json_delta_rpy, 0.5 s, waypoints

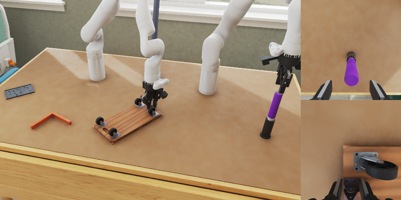R 317 66 41, 0 0 -100, 82 -58 0, 31. L 384 607 276, 0 0 -100, -100 0 0, 64. Camera 1430 303 868, -80 -18 -57, -22 98 0

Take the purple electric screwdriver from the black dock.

{"right": {"position": {"x": -0.1, "y": 0.2, "z": 15.1}, "grip": 0.35}, "left": {"position": {"x": -1.8, "y": 3.6, "z": -60.0}}}
